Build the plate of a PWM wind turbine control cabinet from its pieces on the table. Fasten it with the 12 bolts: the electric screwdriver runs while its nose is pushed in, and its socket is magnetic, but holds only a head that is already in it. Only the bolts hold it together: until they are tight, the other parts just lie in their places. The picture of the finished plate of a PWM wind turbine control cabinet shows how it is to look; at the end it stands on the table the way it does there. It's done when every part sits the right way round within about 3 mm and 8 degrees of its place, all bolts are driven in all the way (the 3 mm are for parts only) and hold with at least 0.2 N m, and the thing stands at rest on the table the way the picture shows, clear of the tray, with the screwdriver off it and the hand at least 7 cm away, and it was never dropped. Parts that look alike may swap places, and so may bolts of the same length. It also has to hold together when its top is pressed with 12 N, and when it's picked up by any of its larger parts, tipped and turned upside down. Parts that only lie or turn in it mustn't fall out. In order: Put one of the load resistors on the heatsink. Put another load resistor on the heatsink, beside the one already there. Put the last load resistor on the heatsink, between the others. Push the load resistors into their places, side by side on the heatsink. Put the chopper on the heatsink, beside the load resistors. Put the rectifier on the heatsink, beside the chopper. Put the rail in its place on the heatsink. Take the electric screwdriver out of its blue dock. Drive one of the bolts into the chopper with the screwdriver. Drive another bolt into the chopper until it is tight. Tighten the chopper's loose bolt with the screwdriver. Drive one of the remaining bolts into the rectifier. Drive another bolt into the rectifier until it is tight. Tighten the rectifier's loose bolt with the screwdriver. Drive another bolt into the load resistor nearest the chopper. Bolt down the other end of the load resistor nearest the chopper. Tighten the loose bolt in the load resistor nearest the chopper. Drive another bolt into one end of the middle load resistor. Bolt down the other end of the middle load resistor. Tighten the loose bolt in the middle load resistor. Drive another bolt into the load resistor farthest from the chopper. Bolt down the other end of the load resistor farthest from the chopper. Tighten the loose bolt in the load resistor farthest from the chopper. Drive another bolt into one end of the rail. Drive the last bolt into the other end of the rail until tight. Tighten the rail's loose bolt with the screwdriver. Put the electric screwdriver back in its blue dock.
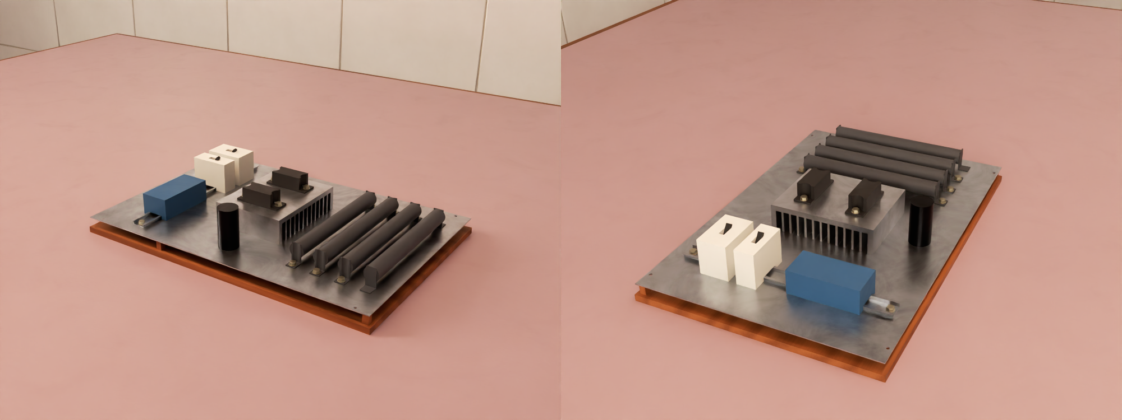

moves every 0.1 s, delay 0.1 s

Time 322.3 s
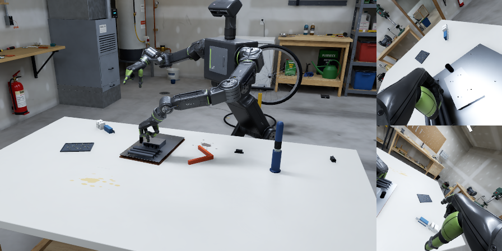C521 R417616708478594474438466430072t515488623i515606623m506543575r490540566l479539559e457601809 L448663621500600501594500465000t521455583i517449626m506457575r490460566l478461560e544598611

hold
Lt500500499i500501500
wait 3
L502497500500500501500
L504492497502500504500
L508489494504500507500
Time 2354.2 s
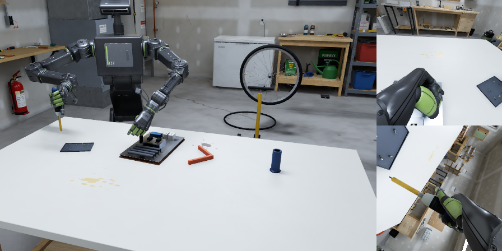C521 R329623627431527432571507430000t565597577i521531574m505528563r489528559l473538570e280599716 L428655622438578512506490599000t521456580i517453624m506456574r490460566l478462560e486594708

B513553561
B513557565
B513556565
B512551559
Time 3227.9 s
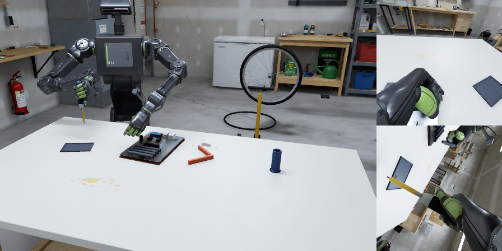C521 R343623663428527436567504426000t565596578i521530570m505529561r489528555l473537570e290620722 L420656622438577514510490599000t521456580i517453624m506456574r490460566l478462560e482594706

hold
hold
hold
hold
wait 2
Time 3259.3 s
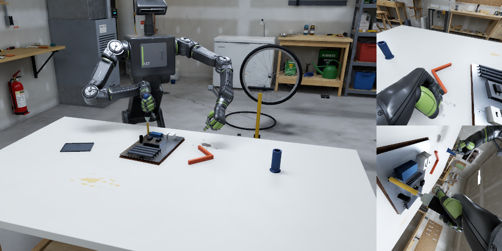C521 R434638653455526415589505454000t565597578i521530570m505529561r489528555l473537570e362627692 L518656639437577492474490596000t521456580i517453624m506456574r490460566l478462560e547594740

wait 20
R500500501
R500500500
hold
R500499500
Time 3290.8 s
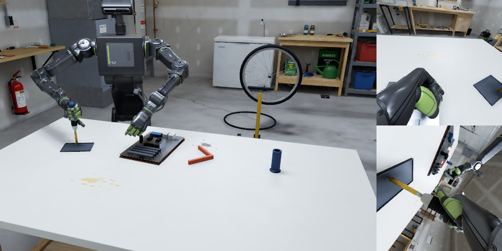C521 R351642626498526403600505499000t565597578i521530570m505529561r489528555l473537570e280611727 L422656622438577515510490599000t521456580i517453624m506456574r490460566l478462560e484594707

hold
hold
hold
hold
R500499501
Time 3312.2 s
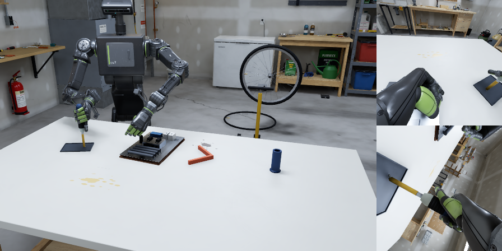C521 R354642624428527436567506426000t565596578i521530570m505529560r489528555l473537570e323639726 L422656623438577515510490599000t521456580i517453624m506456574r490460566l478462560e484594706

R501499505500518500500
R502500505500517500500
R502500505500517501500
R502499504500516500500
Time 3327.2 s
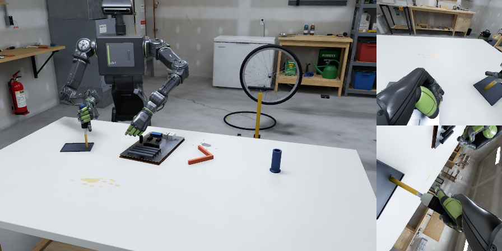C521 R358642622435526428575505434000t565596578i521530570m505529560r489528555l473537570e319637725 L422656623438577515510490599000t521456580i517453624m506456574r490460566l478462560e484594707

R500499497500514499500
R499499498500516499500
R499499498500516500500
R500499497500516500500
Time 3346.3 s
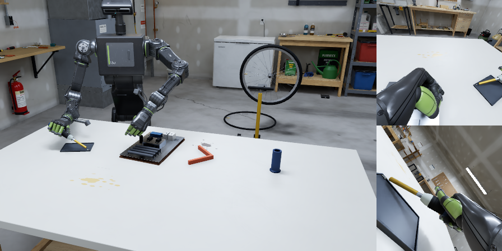C521 R332668626473567431520434428000t565596578i521530570m505529560r489528555l473537570e316648749 L422656622438577515510490599000t521456580i517453624m506456574r490460566l478462560e484594706

R502501501
R502502501
R503502501
R503502500
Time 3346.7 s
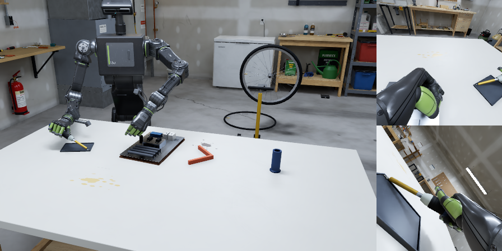C521 R332669626473567431520434428000t565596578i521530570m505529560r489528555l473537570e317648749 L422656622438577515510490599000t521456580i517453624m506456574r490460566l478462560e484594706

R502502500
R501502499
R501501499
R501501499
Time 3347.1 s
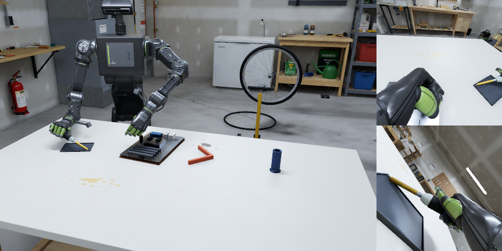C521 R333670625473567431520434428000t565596578i521530570m505529560r489528555l473537570e319649749 L422656623438577515510490599000t521456580i517453624m506456574r490460566l478462560e484594706

Ri501500497
hold
hold
R501499500
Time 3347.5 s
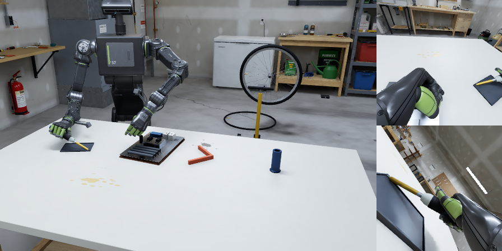C521 R333670625474568431519434428000t565597578i522530570m505529560r489528555l473537570e319649748 L422656623438577515510490599000t521456580i517453624m506456574r490460566l478462560e484594706

Ri500500497
hold
hold
hold
hold
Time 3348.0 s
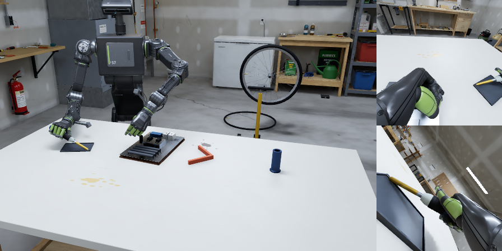C521 R333670625474568431519434428000t565597578i521530570m505529560r489528555l473537570e319649748 L422656623438577515510490599000t521456580i517453624m506456574r490460566l478462560e484594706

hold
hold
hold
hold
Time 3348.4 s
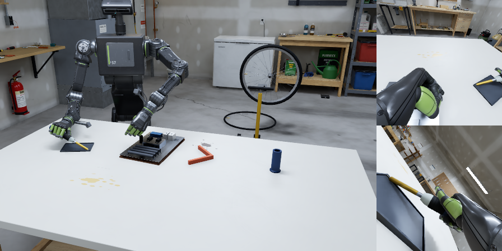C521 R333670625474568431520434428000t565597578i521530570m505529560r489528555l473537570e319648748 L422656623438577515510490599000t521456580i517453624m506456574r490460566l478462560e484594706

hold
hold
hold
hold
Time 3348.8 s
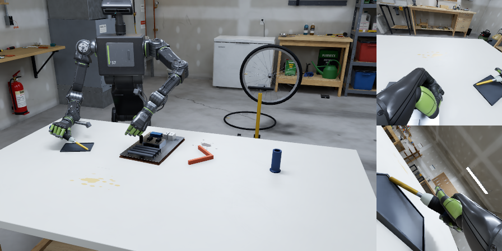C521 R333670625474568431520434428000t565597578i521530570m505529560r489528555l473537570e319648748 L422656623438577515510490599000t521456580i517453624m506456574r490460566l478462560e484594706

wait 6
R501499501501502501500
R501500501504504500500
R501500502507505499500
R500501502508505498500
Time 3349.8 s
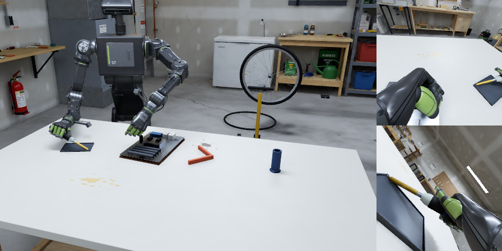C521 R333671625474569433518435426000t565596578i521530570m505529560r489528555l473537570e318648748 L422656623438577515510490599000t521456580i517453624m506456574r490460566l478462560e484594706

R500501502508505499500
R501500503508505499500
R501499503507505499500
R500498504505504500500
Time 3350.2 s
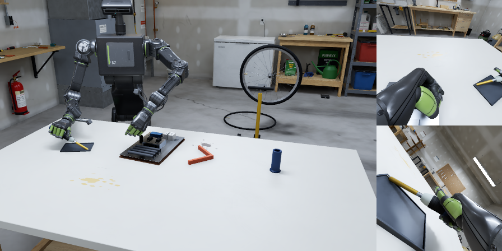C521 R333672626473578443511444418000t565596578i521530570m505529560r489528555l473537570e316647745 L422656623438577515510490599000t521456580i517453624m506456574r490460566l478462560e484594706

R499498504504503500500
R499499504504503500500
R500499502503503500500
R501499500502502500500
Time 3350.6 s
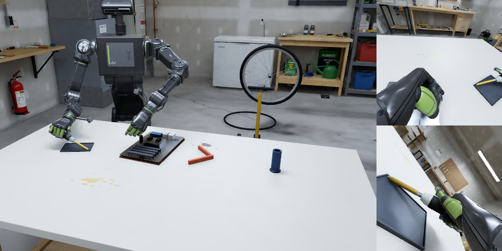C521 R333672628472582450507449414000t565597578i521530570m505529560r489528555l473537570e316646744 L422656622438577515510490599000t521456580i517453624m506456574r490460566l478462560e484594706

R500500500503502499500
R500500501504503499500
R500500502506504499500
R500500503507504499500
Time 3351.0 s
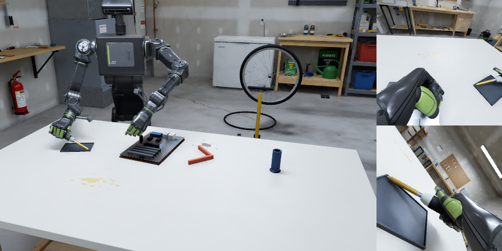C521 R334672628472584454504453412000t565596578i521530570m505529560r489528555l473537570e317646742 L422656623438577515510490599000t521456580i517453624m506456574r490460566l478462560e484594706

R500500503508505499500
R500500503508505498500
R501499503507504499500
R500499502504503500500
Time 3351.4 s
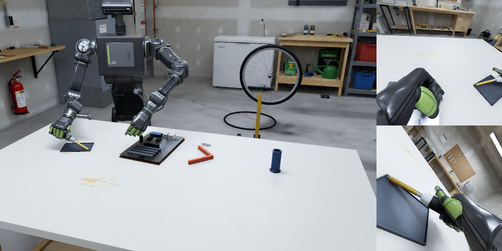C521 R334673630473590465497463407000t565596578i521530570m505529560r489528555l473537570e319645740 L422656623438577515510490599000t521456580i517453624m506456574r490460566l478462560e484594706

hold
hold
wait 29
R500498501
R500496502
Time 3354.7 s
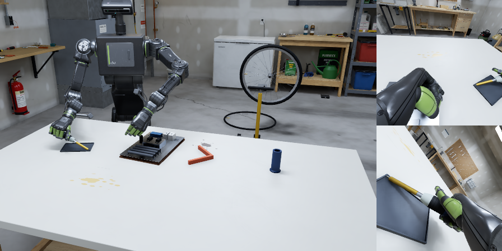C521 R334673630473591469495466406000t565596578i521530570m505529560r489528555l473537570e319645739 L422656623438577515510490599000t521456580i517453624m506456574r490460566l478462560e484594706

R500494503
R499494503
R497494503
R495492503
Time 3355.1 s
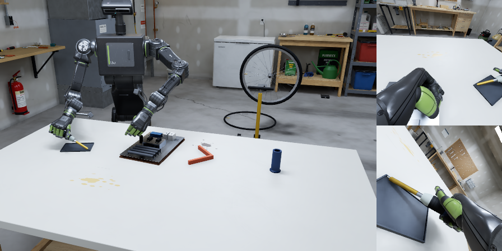C521 R334672631472591469495466406000t565596578i521530570m505529560r489528555l473537570e319645739 L422656622438577515510489599000t521456580i517453624m506456574r490460566l478462560e484594706

R494490504500500500500
R496492503
hold
R500498501
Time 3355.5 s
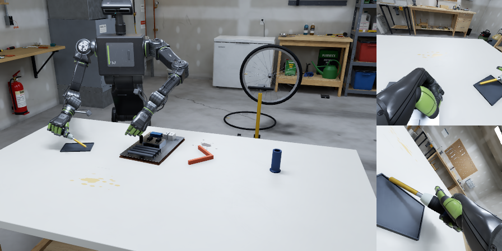C521 R331669632472591469495467406000t565596578i521530570m505529560r489528555l473537570e317645739 L422656623438577515510490599000t521456580i517453624m506456574r490460566l478462560e484594706

hold
hold
hold
hold
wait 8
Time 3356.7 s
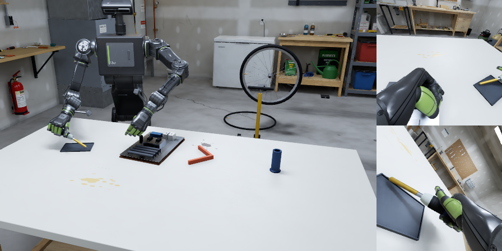C521 R331670632471591469495466406000t565596578i521530570m505529560r489528555l473537570e317645739 L422656622438577515510490599000t521456580i517453624m506456574r490460566l478462560e484594706

hold
hold
hold
hold
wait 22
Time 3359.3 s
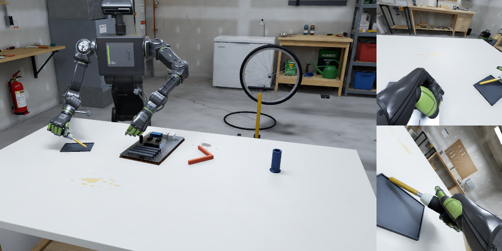C521 R331670632471591469495466406000t565596578i521530570m505529560r489528555l473537570e317645739 L422656622438577515510490599000t521456580i517453624m506456574r490460566l478462560e484594706

hold
hold
hold
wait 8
R500496501
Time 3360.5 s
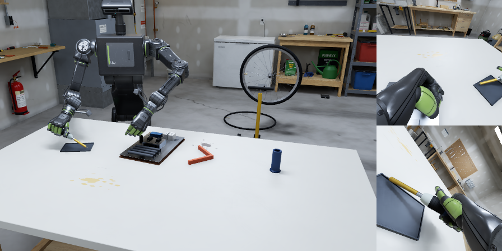C521 R331670632471591469495466406000t565596578i521530570m505529560r489528555l473537570e317645739 L422656622438577515510490599000t521456580i517453624m506456574r490460566l478462560e484594706

R502488501500499502500
R505479501500497505500e495496492
R510473501500495509500
R513470500500494512500
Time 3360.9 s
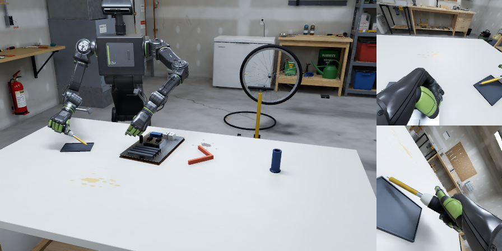C521 R333664632467589468500466406000t565596578i521530570m505529560r489528555l473537570e316644738 L422656622438577515510490599000t521456580i517453624m506456574r490460566l478462560e484594706

R516471501500493514500
R517472501500492515500
R519474501500492515500
R520475501500493514500
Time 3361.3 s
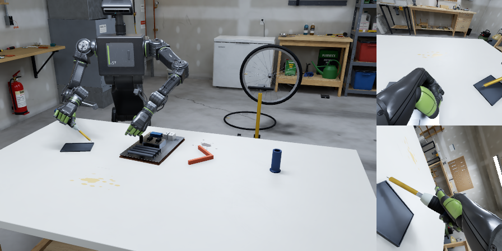C521 R339652632452580463518468407000t565596578i521530570m505529560r489528555l473537570e317642733 L422656622438577515510490599000t521456580i517453624m506456574r490460566l478462560e484594706

R522476501500492514500
R523477501500492515500
R524477502500492515500
R524477502500492514500
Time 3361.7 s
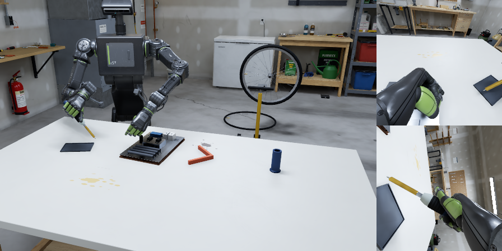C521 R348642631440567457535474410000t565596578i521530570m505529560r489528555l473537570e319640727 L422656622438577515510490599000t521456580i517453624m506456574r490460566l478462560e484594706

R525479502500493514500
R527481503500493515500
R529482505500492515500
R528483506500492514500
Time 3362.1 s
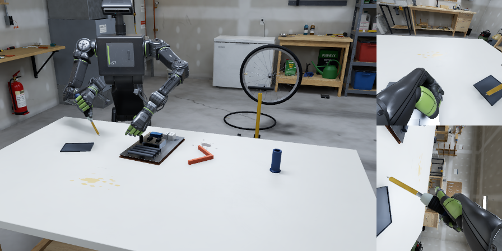C521 R359633632431552449550483415000t565596578i521530570m505529560r489528555l473537570e324637721 L422656622438577515510490599000t521456580i517453624m506456574r490460566l478462560e484594707

R529484507500492514500e511491487
R529485507500492514500
R527486507500493513500
R525489506501494512500
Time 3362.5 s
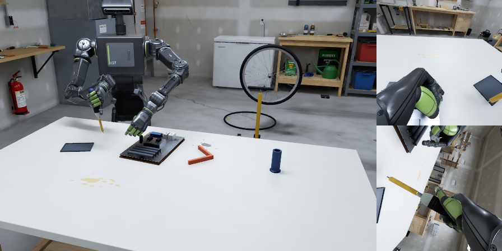C521 R372626634428536440563496422000t565596578i521530570m505529560r489528555l473537570e329633716 L422656622438577515510490599000t521456580i517453624m506456574r490460566l478462560e484594707

R521491506501495510500
R516492505500496507500
R508495503500498503500
hold
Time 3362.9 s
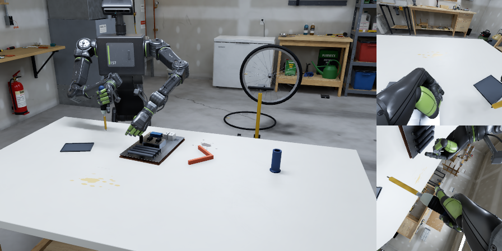C521 R380622636428526436568505427000t565596578i521530570m505529560r489528555l473537570e334631714 L422656622438577515510490599000t521456580i517453624m506456574r490460566l478462560e484594707

hold
hold
hold
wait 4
B502505507
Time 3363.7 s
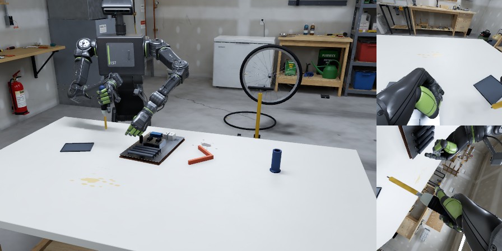C521 R380622636428526436568505427000t565596578i521530570m505529560r489528555l473537570e335631713 L422656622438577515510490599000t521456580i517453624m506456574r490460566l478462560e484594707

B505516521
B509529538
R507499501 B512540552
B514549562
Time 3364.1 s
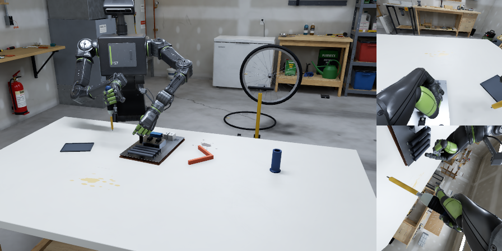C521 R393622634432526431572505431000t565596578i521530570m505529560r489528555l473537570e345631708 L436655623438578511505490599000t521456580i517453624m506456574r490460566l478462560e495594710

B515553566
R499497503500500500500 B515551566
B513546560
B511538550
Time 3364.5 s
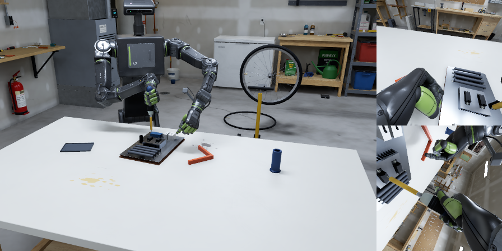C521 R447622633446526420584506446000t565596578i521530570m505529560r489528555l473537570e382631696 L491656630436577499485489598000t521456580i517453624m506456574r490460566l478462560e529594727

B508527536
B504514519
hold
hold
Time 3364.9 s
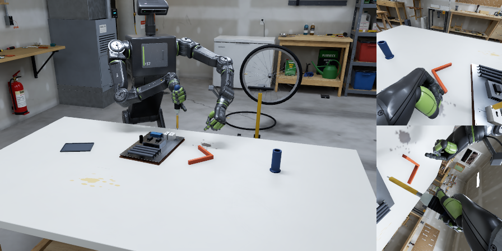C521 R476622637456525414589506456000t565596578i521530570m505529560r489528555l473537570e404631693 L520656640436577491474490596000t521456580i517453624m506456574r490460566l478462560e547593740

hold
hold
hold
hold
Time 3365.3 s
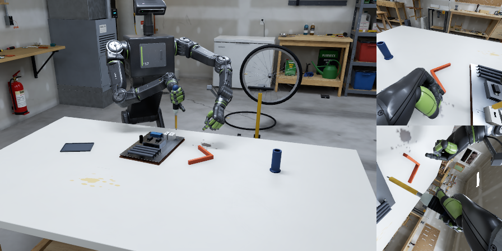C521 R474622637456526414589505456000t565596578i521530570m505529560r489528555l473537570e404631693 L517655639437577492474490596000t521456580i517453624m506456574r490460566l478462560e546594740

hold
hold
hold
hold
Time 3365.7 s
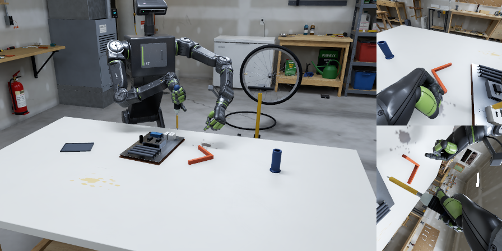C521 R475622637456526414590505456000t565596578i521530570m505529560r489528555l473537570e404631693 L518656639437577491474489596000t521456580i517453624m506456574r490460566l478462560e547594740

hold
hold
hold
hold
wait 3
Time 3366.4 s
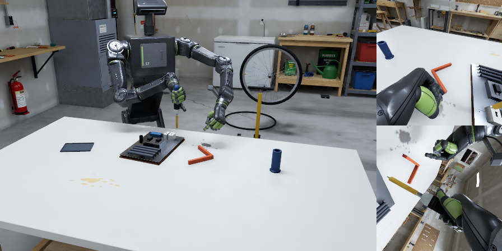C521 R474622637456526414590505456000t565596578i521530570m505529560r489528555l473537570e404631693 L518656639437577491474490596000t521456580i517453624m506456574r490460566l478462560e547594740

hold
hold
hold
hold
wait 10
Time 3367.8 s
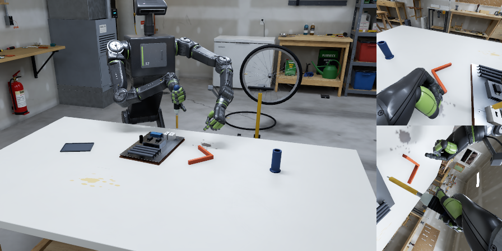C521 R474622637456526414590505456000t565596578i521530570m505529560r489528555l473537570e404631693 L518656639437577491474490596000t521456580i517453624m506456574r490460566l478462560e547594740

R500499501
R501500501
R501507502500501499500
R501517502
R501520502501501500500
